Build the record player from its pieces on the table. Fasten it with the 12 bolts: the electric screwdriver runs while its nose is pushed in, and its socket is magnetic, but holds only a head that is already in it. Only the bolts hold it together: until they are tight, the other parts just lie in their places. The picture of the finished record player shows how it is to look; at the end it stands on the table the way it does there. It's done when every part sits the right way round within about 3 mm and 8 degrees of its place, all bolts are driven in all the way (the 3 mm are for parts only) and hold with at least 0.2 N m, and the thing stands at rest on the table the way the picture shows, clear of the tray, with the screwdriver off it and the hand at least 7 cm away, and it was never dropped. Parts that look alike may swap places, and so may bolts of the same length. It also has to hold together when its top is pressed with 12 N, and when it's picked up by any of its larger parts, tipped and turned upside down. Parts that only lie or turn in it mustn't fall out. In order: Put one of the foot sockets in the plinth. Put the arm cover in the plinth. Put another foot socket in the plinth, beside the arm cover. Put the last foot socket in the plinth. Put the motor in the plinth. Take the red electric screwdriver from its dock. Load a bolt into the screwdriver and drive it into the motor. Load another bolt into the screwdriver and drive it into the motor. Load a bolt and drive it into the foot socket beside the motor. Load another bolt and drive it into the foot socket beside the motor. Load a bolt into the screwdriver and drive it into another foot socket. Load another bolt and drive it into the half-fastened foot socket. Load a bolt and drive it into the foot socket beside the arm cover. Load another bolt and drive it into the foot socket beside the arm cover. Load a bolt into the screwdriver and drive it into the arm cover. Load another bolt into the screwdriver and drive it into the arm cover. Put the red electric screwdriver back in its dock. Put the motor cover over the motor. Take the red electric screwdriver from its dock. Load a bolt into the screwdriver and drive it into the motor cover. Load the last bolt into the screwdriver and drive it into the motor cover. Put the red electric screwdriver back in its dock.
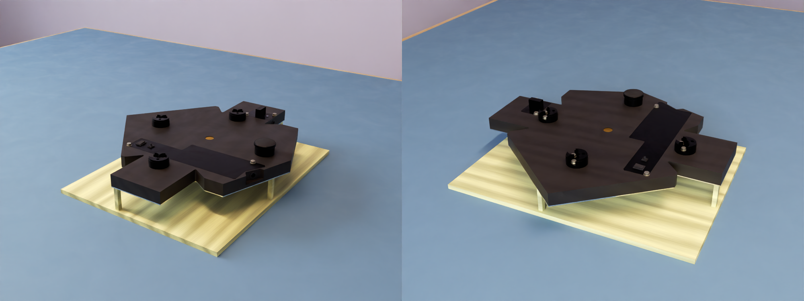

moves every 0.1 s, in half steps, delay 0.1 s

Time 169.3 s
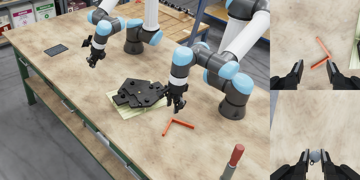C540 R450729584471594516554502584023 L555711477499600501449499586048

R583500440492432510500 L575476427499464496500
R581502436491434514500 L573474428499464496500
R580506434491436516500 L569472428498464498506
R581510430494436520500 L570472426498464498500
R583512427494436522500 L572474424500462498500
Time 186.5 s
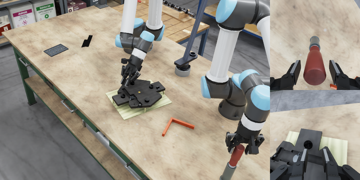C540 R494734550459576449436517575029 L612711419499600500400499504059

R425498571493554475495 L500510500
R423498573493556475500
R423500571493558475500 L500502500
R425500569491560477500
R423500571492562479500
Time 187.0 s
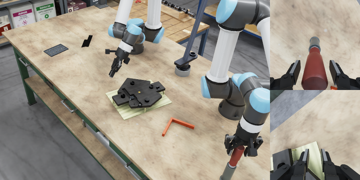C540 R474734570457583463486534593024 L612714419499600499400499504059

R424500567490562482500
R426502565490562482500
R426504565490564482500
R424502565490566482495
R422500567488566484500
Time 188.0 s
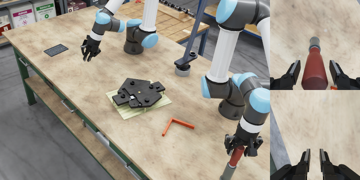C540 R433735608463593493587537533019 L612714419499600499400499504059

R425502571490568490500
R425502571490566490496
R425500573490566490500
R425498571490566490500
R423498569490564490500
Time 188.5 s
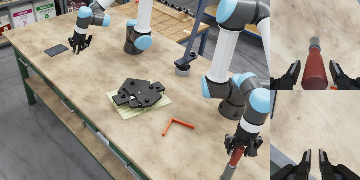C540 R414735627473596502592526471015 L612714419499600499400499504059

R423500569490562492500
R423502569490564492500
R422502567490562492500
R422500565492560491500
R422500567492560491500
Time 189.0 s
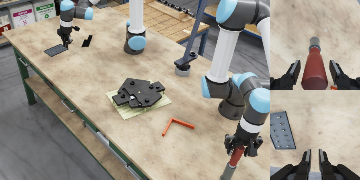C540 R393735646484599505561513422015 L612714419499600499400499504059

R426500567492560491500
R428502566492558491500
R431500561492552493500
R437500560494548493500
R447498550497540495500
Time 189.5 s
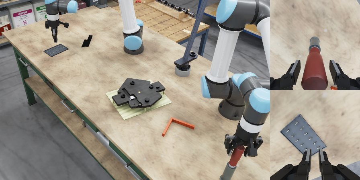C540 R373735664495600502512503401015 L612714419499600499400499504059

R459498539497532496494
R471498527498522498500
R485500515498512498500
R493500508
hold
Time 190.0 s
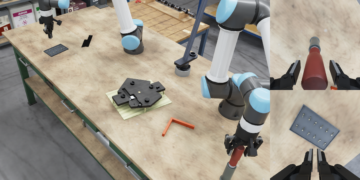C540 R363735673500600500485500401008 L612714419499600499400499504059

hold
hold
hold
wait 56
R500500498500502500500 L500500500500500500460
R501506496500508500500 L500500500500500500460
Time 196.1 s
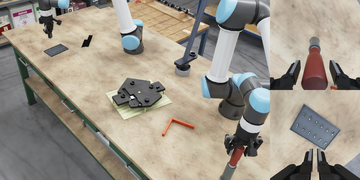C540 R363735674499600500485500401008 L612714419499600499400499504058

R503514493500514500500 L500500500500500500460
R502522491502524502500 L500500500500500500490
R501530487502536502500 L498500500500500500490
R500540482500546502500 L500500500500500500490
R501546477500552502500
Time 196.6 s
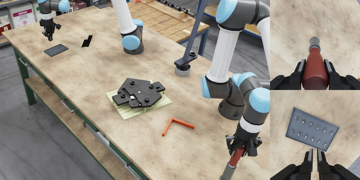C540 R363740671499600501463501407008 L612714419500600499400500504037

R501550477502552502500 L500500500
R502550479502546502500
R499544486500538502500
R500536492500526502492
R501530496500514502500
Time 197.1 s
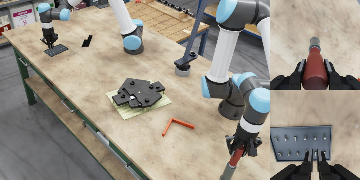C540 R363753666499600503428501430008 L612714419500600499400500504037

R502522498500506502500
R500514500
R500510500
R500506500500500500500
hold
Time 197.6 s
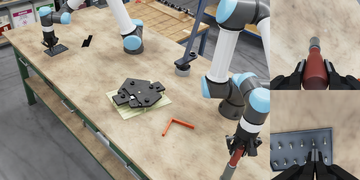C540 R363758665498600503425500434000 L612714419500600499400500504037

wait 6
R500502500
hold
R500506500
R500506500
R500506500
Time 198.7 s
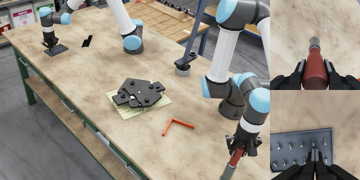C540 R363758666498600503425500434000 L612714419500600499400500504037

hold
R500502500
hold
R500496500
hold
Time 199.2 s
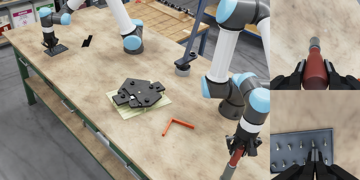C540 R363759666498600503425500434000 L612714419500600499400500504037

R500502500
hold
hold
hold
hold
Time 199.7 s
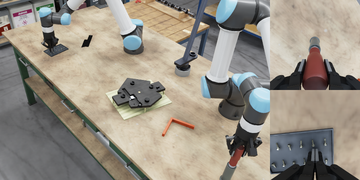C540 R363759666498600503425500434000 L612714419500600499400500504037

R500496500
hold
R500502500
R500502500
R500496502
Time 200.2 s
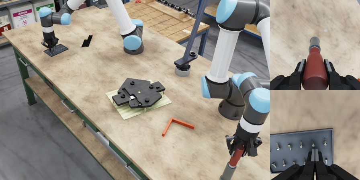C540 R363759665498600503425500434000 L612714419500600499400500504037

R503490505
R512486510500500500514
R518482517500500500507
R523482522
R523484524
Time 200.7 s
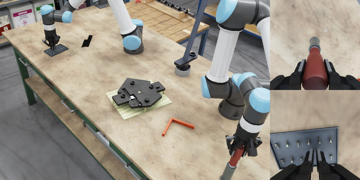C540 R366755668498600503425500434003 L612714419500600499400500504037

R525486523500500500505
R523490522
R520494516
R510498510
hold
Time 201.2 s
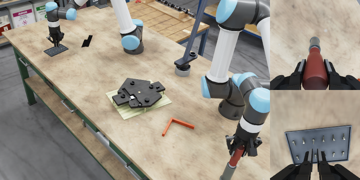C540 R372753674497600503425500434009 L612714419500600499400500504037

hold
hold
R500500500
hold
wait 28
R502504500
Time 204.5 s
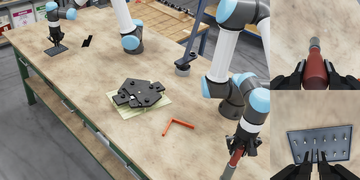C540 R372752674498600503425500434009 L612714419500600499400500504037

R502508500500502500500
R504514497
R503518495500502500500
R503520495
R502518498
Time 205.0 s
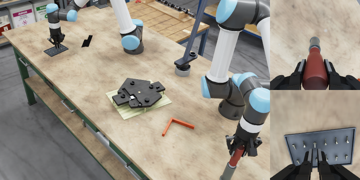C540 R373756673498600503424500435009 L612714419500600499400500504037

R502512500
R502508502
hold
hold
hold
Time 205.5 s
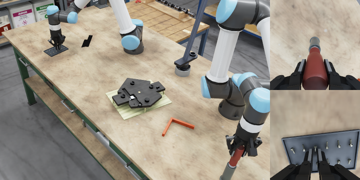C540 R373758673498600503424500435009 L612714419499600499400500504037

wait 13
R500500500500500500503
R500500500500500500503
R500498500500500500503
R500498500500500500496
hold
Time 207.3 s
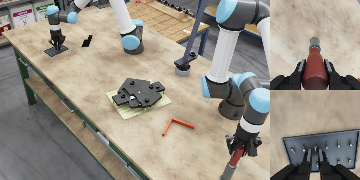C540 R373758673498600503424500435012 L612714419500600499400500504037

hold
R502500498
R504500497
R504502497
hold
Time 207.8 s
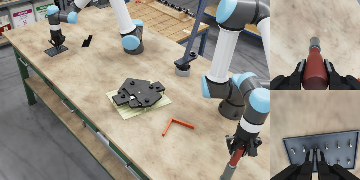C540 R374758673498600503424500435005 L612714419500600499400500504037

hold
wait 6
R500502498
hold
R500502500
hold
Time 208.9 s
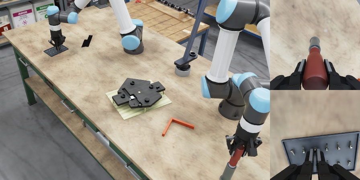C540 R374759673498600503424500435005 L612714419500600499400500504037

hold
hold
hold
hold
hold
R500500500500500500495
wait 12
R500502500
R500502500500500500507
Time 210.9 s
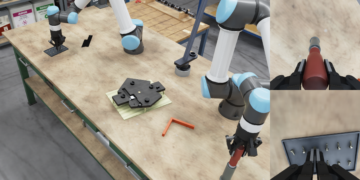C540 R374759673498600503424500435002 L612714419500600499400500504037

hold
hold
R500502500
R500502500500500500490
hold
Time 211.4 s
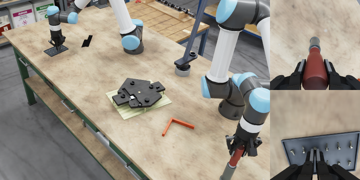C540 R374759673498600503424500435003 L612714419500600499400500504037

hold
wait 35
R500498500 L500496500
R502492500 L498492500
R504480497500500498500 L498480500
R507468494 L500466502
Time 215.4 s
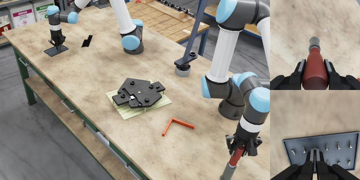C540 R374758672498600503424500435002 L611713419500600499400500504037

R519464486496498493500 L502444502
R533464475491496488500 L502428500
R547466462488494482500 L500414498
R559472451485492477500 L500408500
R570482442482490471500 L493408506500502500500
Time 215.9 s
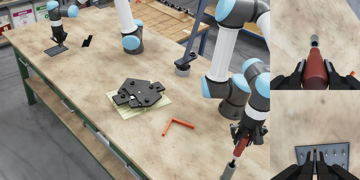C540 R382748666508600497427503432002 L612696419499600499400499504037

R577490437479490470500 L485418515502504500500
R584492431479490466500 L474432530502506500500
R583490429479490466500 L464450542500508500500
R585490429479490466500 L453470557500512500500
R588492431477490466500 L445486571500514500500
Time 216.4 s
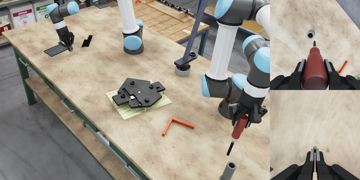C540 R403745648535592481435509424002 L605678427500600499400500509037

R590490430477490466500 L439496580500516502500
R588490431477490466500 L436498585500516502500
R584490433479490468500 L437498581502516502500
R584492433479490468500 L435498579502516500500
R584492431479490468500 L434500577500516500500
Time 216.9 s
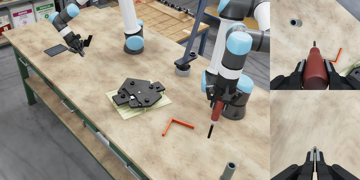C540 R427743630562573470446511416002 L589677448500600500403500524037

R584494431477490468500 L436502577500516502500
R586494431477490466500 L435500579502516502500
R584492433479490468500 L435496579502516502500
R583490436479490468500 L433496581500516502500
R579490438479492468500 L435500581500516502500
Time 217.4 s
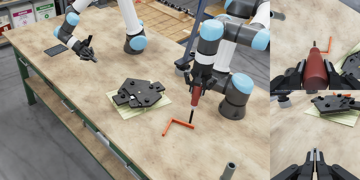C540 R450741611582546466458508410002 L571677470500600499408500538037

R579492437479492468500 L438500583500516502500
R575494437479492470500 L438500583502516502500
R565494448482492473500 L436500583502516502500
R553494458485494479500 L433500581502516502500
R539496469490496484500 L431500582502516502500
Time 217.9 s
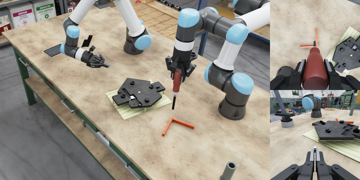C540 R468739597593519468467502406002 L556678490500600499414500550037

R526498478494498489500 L429500582502518502500
R512500489 L431502580500516502500
L431500582500516502500
R500500500500500498500 L435500581502516500500
L435502581502516502500
